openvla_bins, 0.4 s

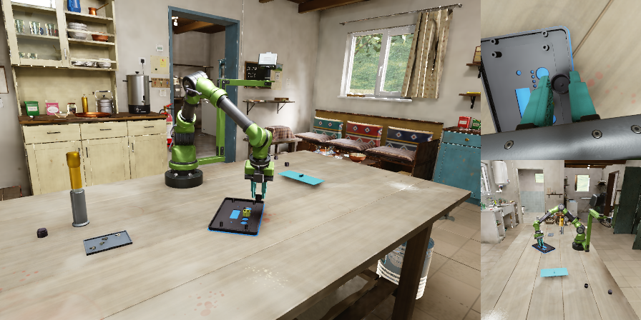R 64 118 1006, 0 86 52, 99 6 -11, 24. Camera 438, 3 -97 -25

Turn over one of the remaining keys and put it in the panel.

99 142 86 194 139 122 0
